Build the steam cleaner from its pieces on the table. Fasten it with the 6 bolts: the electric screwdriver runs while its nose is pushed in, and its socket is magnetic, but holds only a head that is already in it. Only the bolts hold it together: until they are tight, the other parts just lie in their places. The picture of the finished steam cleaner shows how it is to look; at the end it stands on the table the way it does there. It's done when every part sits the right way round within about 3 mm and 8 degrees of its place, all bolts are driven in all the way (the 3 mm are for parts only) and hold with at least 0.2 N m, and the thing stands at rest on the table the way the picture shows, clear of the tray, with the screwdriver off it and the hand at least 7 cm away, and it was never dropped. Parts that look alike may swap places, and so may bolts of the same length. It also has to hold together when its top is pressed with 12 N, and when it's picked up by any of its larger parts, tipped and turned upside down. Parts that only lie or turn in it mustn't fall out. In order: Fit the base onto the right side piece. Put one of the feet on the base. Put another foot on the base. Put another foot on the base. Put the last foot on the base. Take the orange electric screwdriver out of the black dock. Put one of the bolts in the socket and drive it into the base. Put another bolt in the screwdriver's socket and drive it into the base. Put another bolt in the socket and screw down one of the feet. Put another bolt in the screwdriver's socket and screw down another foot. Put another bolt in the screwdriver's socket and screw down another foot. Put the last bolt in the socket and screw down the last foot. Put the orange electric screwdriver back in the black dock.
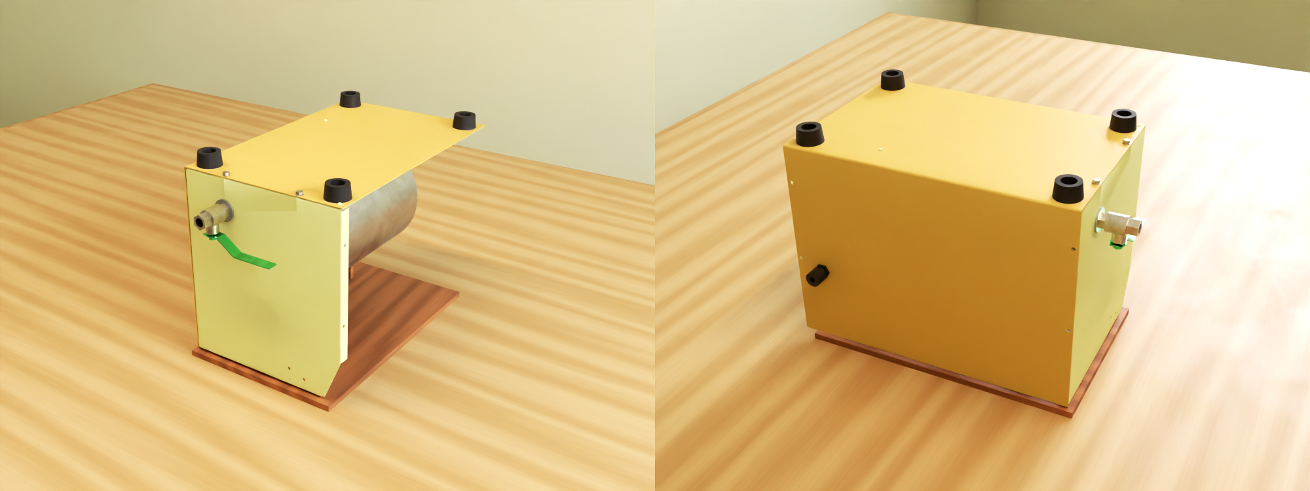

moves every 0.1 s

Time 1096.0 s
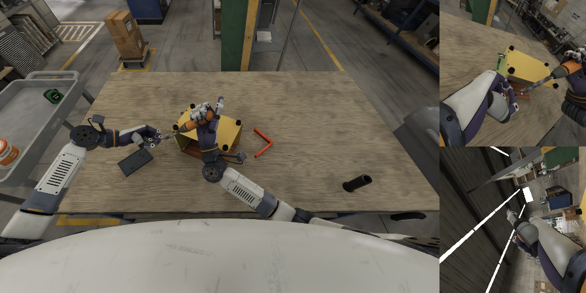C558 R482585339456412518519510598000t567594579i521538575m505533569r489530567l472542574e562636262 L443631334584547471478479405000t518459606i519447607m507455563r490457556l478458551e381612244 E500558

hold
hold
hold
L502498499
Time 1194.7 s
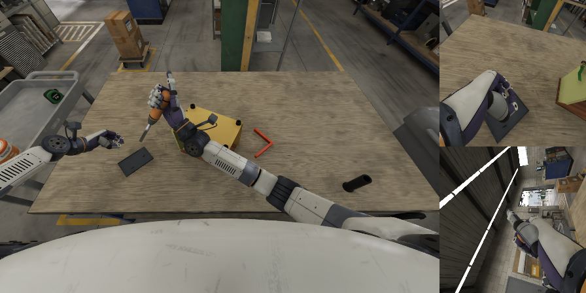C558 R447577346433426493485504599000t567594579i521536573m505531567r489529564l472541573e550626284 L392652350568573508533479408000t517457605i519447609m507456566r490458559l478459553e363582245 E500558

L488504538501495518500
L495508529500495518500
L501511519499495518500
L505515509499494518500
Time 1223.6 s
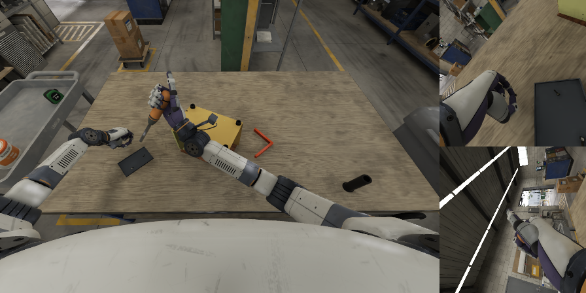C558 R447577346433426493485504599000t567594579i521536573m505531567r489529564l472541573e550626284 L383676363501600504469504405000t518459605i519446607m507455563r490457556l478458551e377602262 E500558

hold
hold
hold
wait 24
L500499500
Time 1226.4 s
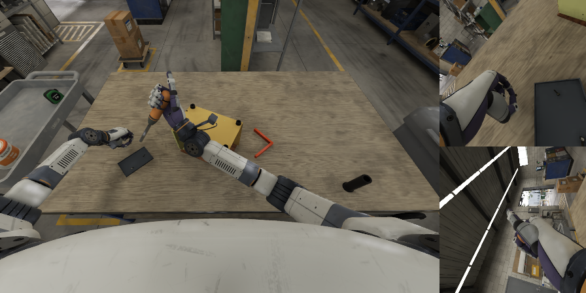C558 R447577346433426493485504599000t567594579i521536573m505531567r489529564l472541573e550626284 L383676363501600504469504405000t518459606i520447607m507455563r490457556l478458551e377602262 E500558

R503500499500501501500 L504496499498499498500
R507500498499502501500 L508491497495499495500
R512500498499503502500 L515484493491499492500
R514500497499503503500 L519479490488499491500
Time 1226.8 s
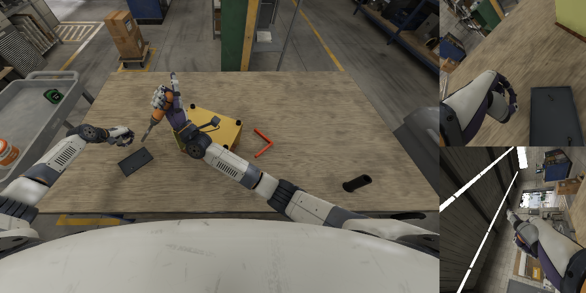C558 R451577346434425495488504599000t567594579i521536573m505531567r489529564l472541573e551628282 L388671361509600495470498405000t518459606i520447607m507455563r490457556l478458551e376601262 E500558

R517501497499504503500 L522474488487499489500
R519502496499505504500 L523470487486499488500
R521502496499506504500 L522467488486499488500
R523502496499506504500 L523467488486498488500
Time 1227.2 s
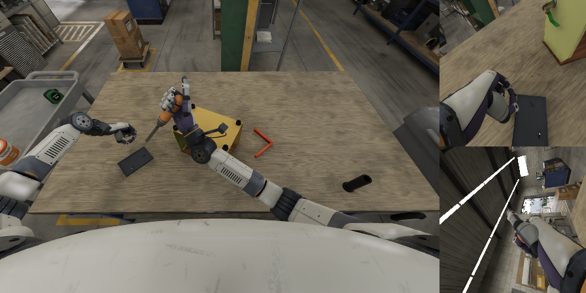C558 R458578344438422501495505600000t567594579i521536573m505531567r489529564l472541573e553631276 L398660355524594477471485406000t518459606i520447607m507455563r490457556l478458551e374597263 E500558

R524501496499506504500r500503494 L524467487485498488500
R524501495499506505500 L524468486485499488500
R524502495499506505500 L524469487486499487500
R524503495499506505500m500503493 L524470487486499487500
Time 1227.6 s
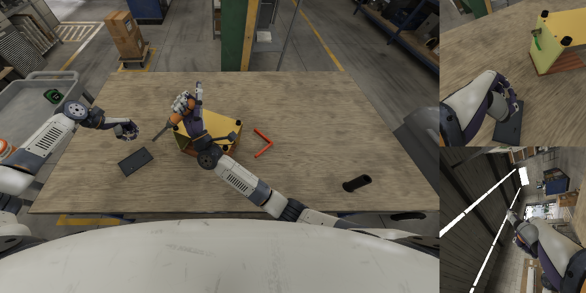C558 R468579343443418507502507600000t567594579i521536573m505531567r489529564l472541573e556634269 L408646349540583461469472409000t518459606i520447607m507455563r490457556l478458551e373594265 E500558

R524502496499506505500 L524471487486499488500
R523501496499506505500 L524473487486499488500
R522501496499506504500 L524477486485499488500
R520501496499505504500 L522480486485499488500
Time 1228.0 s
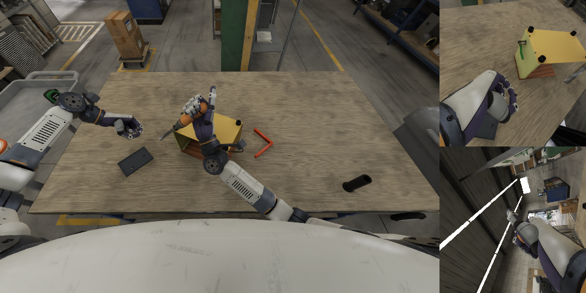C558 R478580342448415513510508599000t567594579i521536573m505531567r489529564l472541573e559636262 L418636343553566447465460415000t518459606i520447607m507455563r490457556l478458551e373593267 E500558

R517501496499504504500 L522484487486498488500
R517502496499504504500 L523488487486498487500e502503502
R515501496499505504500 L524495486486499488500
R512503497499504503500 L524500486486499488500
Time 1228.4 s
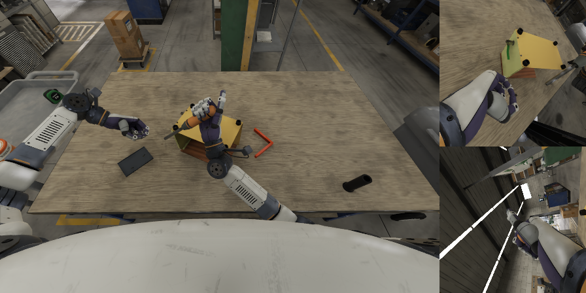C558 R485581340453413517516511598000t567594579i521536573m505531567r489529564l472541573e561637257 L427630338564545438459451423000t518459606i520447607m507455563r490457556l478458551e374594268 E500558

R505503497499503502500 L523506486487499488500
R497505498500501502500 L520510488488499490500
R492505498 L520509490490499492500
R491505499 L521506492492499493500
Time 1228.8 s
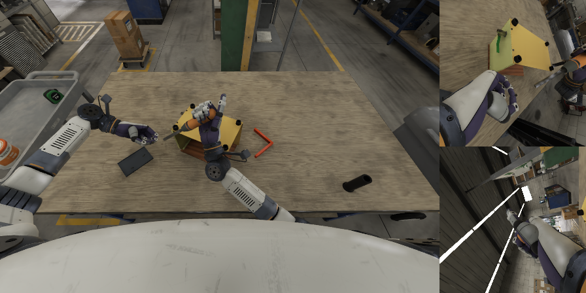C558 R484583340455412518517511598000t567594579i521536573m505531567r489529564l472541573e559637256 L436633333569526433454445430000t518459606i520447607m507455563r490457556l478458551e377599267 E500558

R493504499 L519501495495499495500
R495503499 L516496498497499497500
L509494500
L504497500
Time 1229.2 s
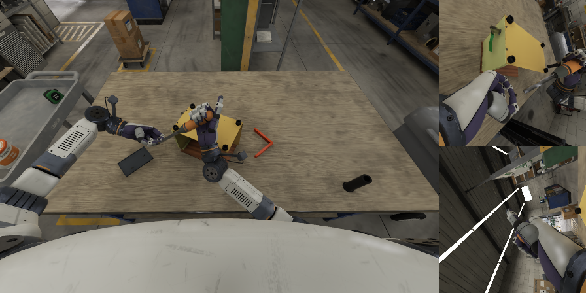C558 R482584339455412518517511598000t567594579i521536573m505531567r489529564l472541573e558637256 L442632332571521433452444432000t518459606i520447607m507455563r490457556l478458551e379602267 E500558

hold
hold
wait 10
L500499500501500500500
L500498499504498501500
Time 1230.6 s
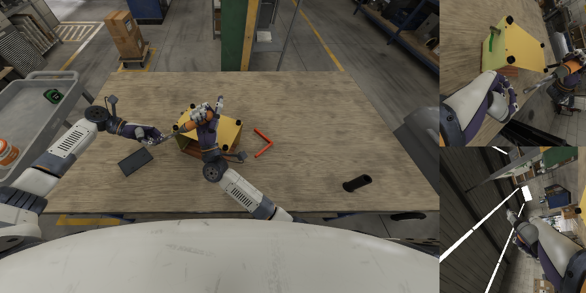C558 R482584339455412518517511598000t567594579i521536573m505531567r489529564l472541573e558637256 L442631332571522433452445432000t518459606i520447607m507455563r490457556l478458551e379601267 E500558

L500498499508495501500
L500497498512492502500
L501497498514490502500
L501497498514490502500
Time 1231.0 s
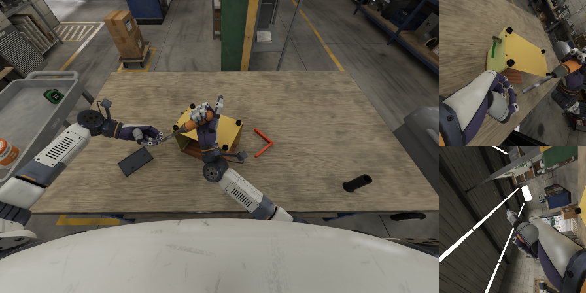C558 R482584339455412518517511598000t567594579i521536573m505531567r489529564l472541573e558637256 L442631332577534446462456419000t518459606i520447607m507455563r490457556l478458551e375600260 E500558

L501498498514490501500
L500498499513491501500
L500498499511492501500
L501498499509493501500
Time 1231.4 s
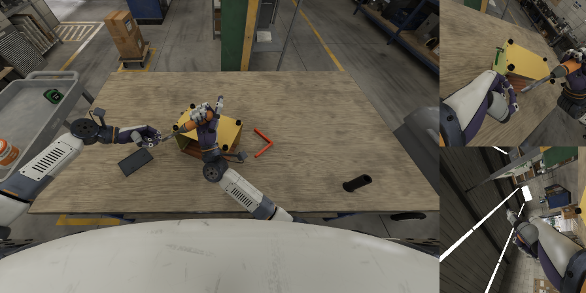C558 R482584339455412518517511598000t567594579i521536573m505531567r489529564l472541573e558637256 L442631333582543462473470409000t518459606i520447607m507455563r490457556l478458551e371597251 E500558

L501499499508494501500
L501499499507496501500
L500499500505497501500
L501499500
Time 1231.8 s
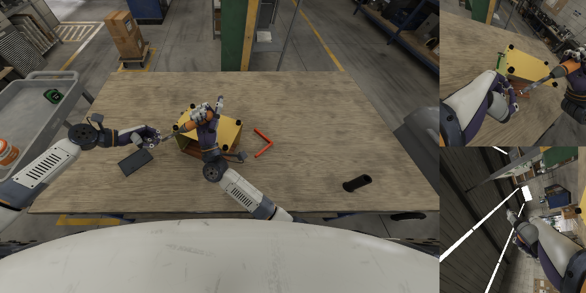C558 R482584339455412518517511598000t567594579i521536573m505531567r489529564l472541573e558637256 L443630333583547470478478405000t518459606i520447607m507455563r490457556l478458551e370596247 E500558

L500500500501499500500
hold
hold
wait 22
L503499500
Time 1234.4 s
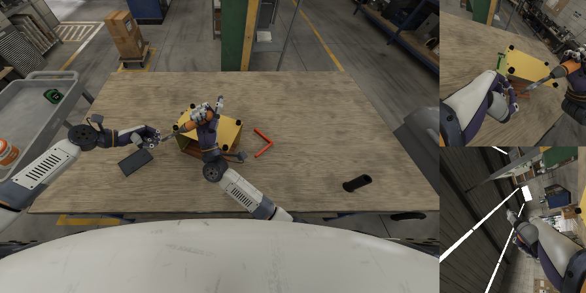C558 R482584339455412518517511598000t567594579i521536573m505531567r489529564l472541573e558637256 L443630333583547470479478405000t518459606i520447607m507455563r490457556l478458551e370596246 E500558

L507497500500500499500
L509496501t501497499
L507497501
L503497500
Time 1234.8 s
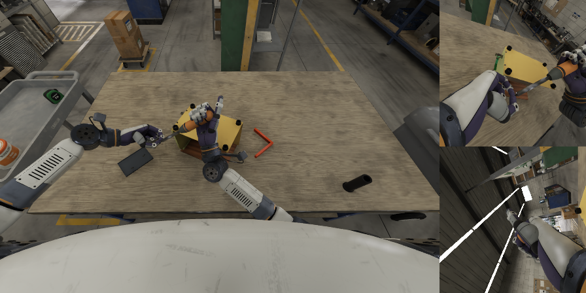C558 R482584339455412518517511598000t567594579i521536573m505531567r489529564l472541573e558637256 L445629333583547470478478405000t518459606i520447607m507455563r490457556l478458551e370596247 E500558

L502498500
R499500500 L502499500
L503500500
L503501500
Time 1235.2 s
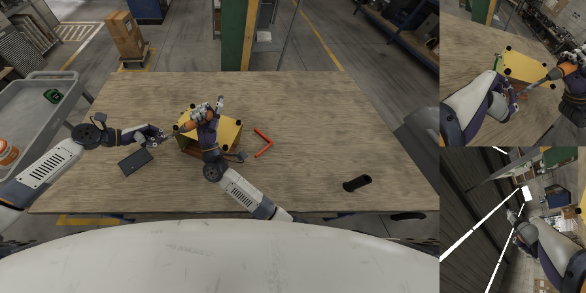C558 R482584340455412518517511598000t567594579i521536573m505531567r489529564l472541573e558637256 L446629333583547470478478405000t518459606i520447607m507455563r490457556l478458551e370597247 E500558

L503501501
hold
hold
hold
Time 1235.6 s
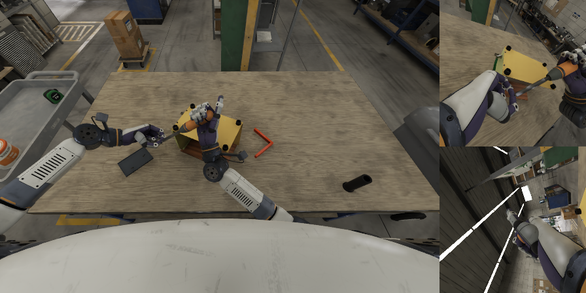C558 R482584340454413518517511598000t567594579i521536573m505531567r489529564l472541573e559637256 L447630333583547471478478405000t518459606i520447607m507455563r490457556l478458551e371597248 E500558

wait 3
L502500499501499500500t502496499i501505496
L502500499507495501500i501506496e496495490
L501499499513491502500
L501498499516488503500
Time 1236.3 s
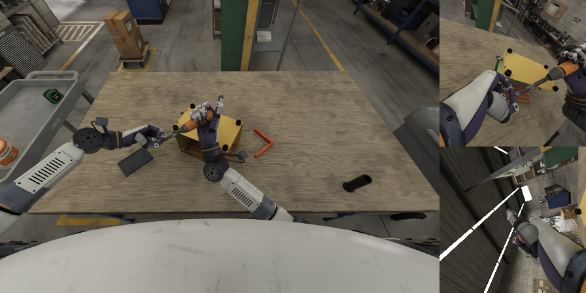C558 R482584340454413518517511598000t567594579i521536573m505531567r489529564l472541573e559637256 L447630334584550480484486402000t518459606i520447607m507455563r490457556l478458551e369596244 E500558

L501498498516487505500
L500498499516487506500
R499500500499500501500 L501499499515487506500
L502498498515488505500e503503481
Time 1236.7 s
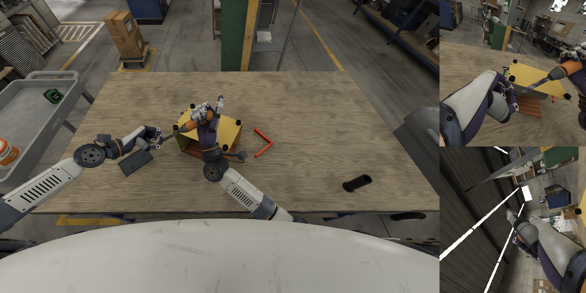C558 R482585340454413518517511598000t567594579i521536573m505531567r489529564l472541573e558637256 L446630335581558506503507400000t518459606i520447607m507455563r490457556l478458551e366590238 E500558

Ri501500495 L503497498514489504500
L502498498514488503500t502495498
L501498499515488502500
L500499499516488502500
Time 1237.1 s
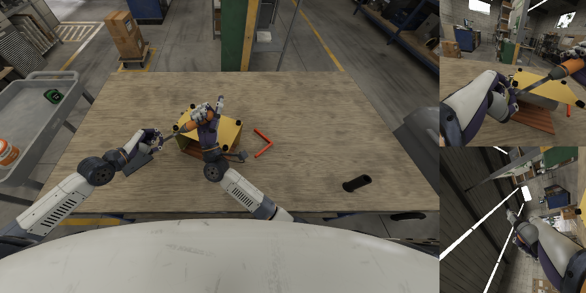C558 R482585340454413518517511598000t567594579i522536573m505531567r489529564l472541573e559637256 L447630335576558530517526405000t518459606i520447607m507455563r490457556l478458551e376604225 E500558

L500499499517488502500
L500500499517488501500
L501499498517488501500
L501499498517488502500
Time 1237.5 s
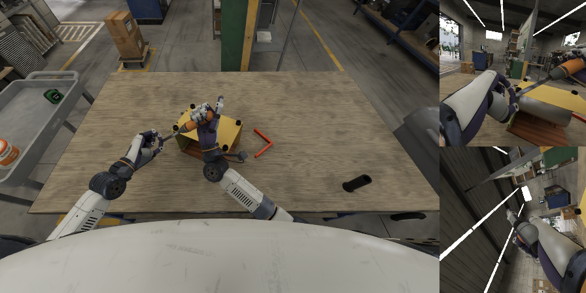C558 R482585340454413518518511598000t567594579i522536572m505531567r489529564l472541573e558637256 L446629336568550553530547417000t518459606i520447607m507455563r490457556l478458551e393617212 E500558

L501500498517488502500
L501500499516488502500
L502500499515486502500i500505497
L502500498515485502500t500494497i500503499
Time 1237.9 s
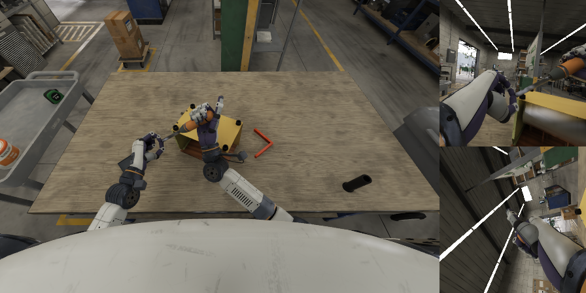C558 R482585340454413518518511598000t567594579i522536572m505531567r489529564l472541573e558637256 L446629336556538574541564436000t518459606i520448606m507455563r490457556l478458551e410625205 E500558

L503500498515484502500
L503500498509485502500
L502499498500486501500i500504498
L502498498494487501500
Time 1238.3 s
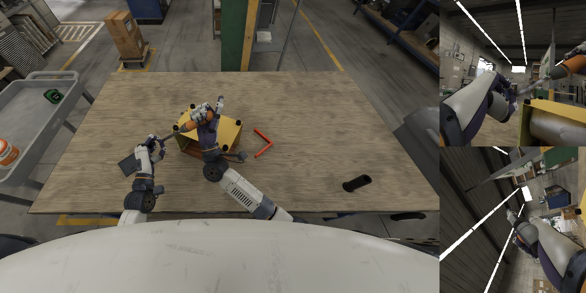C558 R482585340454413518518511598000t567594579i522536572m505531567r489529564l472541573e558637256 L446629335539530587551572453000t518458606i520448607m507455563r490457556l478458551e431629201 E500558

L502498497492487500500
L502499498493490500500
Lt501495497
hold
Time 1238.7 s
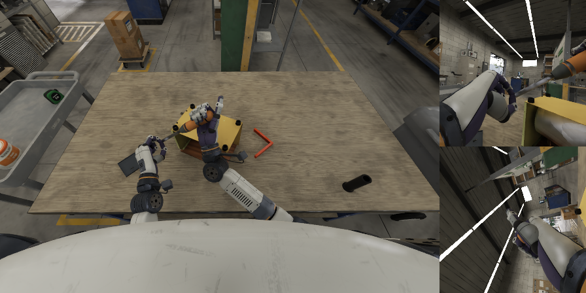C558 R482585340455413518517511598000t567594579i522536572m505531567r489529564l472541573e558637256 L445628335527537589557568454000t517458606i519448607m507455563r490457556l478458551e450629200 E500558

L499500500
hold
hold
hold
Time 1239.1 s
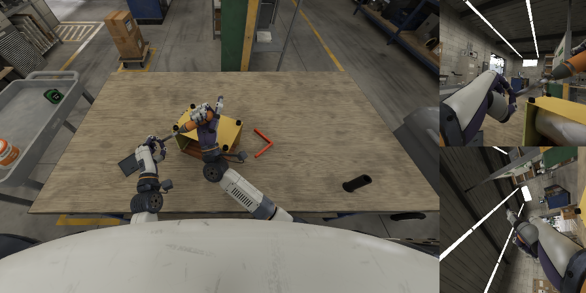C558 R482585340454413518517511598000t567594579i522536572m505531567r489529564l472541573e559637256 L445629335527537589557568454000t517458606i519448607m507455563r490457556l478458551e451629200 E500558

hold
hold
hold
hold
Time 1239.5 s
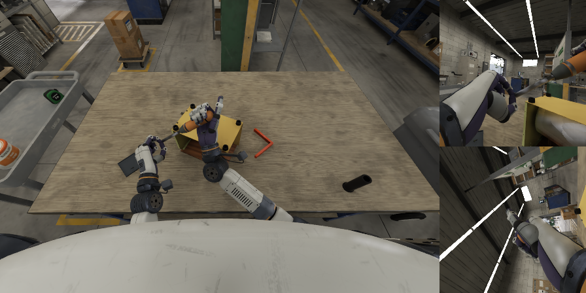C558 R482585340454413518517511598000t567594579i522536572m505531567r489529564l472541573e558637256 L445629335527537589557568454000t517458606i519448607m507455563r490457556l478458551e451629200 E500558

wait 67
Li501504498
L500500500t501496498
L498501500i501503499
L497502499t500497498
L496503499i500502499m500500501l501500500
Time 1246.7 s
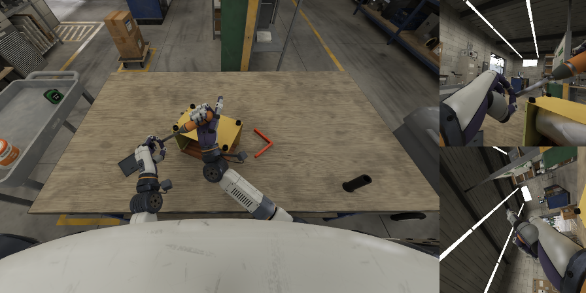C558 R482585340454413518517511598000t567594579i522536572m505531567r489529564l472541573e558637256 L445629335527537589557568454000t518458606i520448607m507455563r490457556l478458551e450629200 E500558

L496505499r500501501e492500499
L496504500m500500502l501501501
R500499500 L502498500
hold
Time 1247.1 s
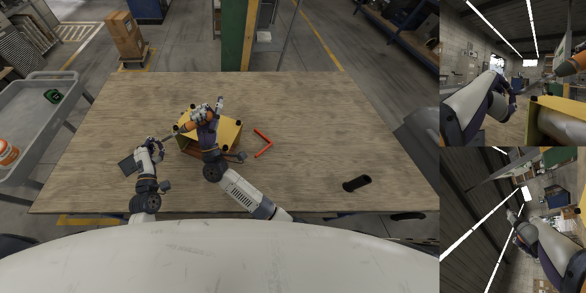C558 R482585340455413518517511598000t567594579i522536572m505531567r489529564l472541573e558637256 L444630335527537589557568454000t517458606i519448607m507456564r490458557l479459552e448629199 E500558

hold
hold
Lr500500501
hold
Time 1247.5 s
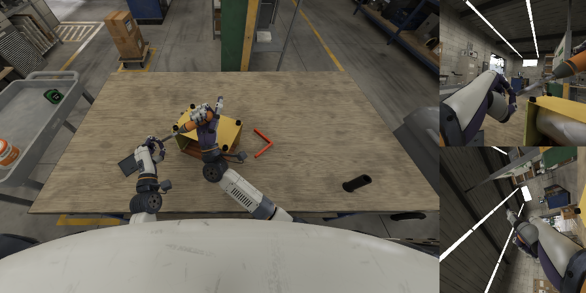C558 R482585340455413518517511598000t567594579i522536572m505531567r489529564l472541573e558637256 L444629335527537589557568454000t517458606i519448607m507455565r490458558l479459552e449629200 E500558

Lm500500501l500500501
Lt500497499
hold
hold
hold
hold
Li500502499
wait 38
L494503498
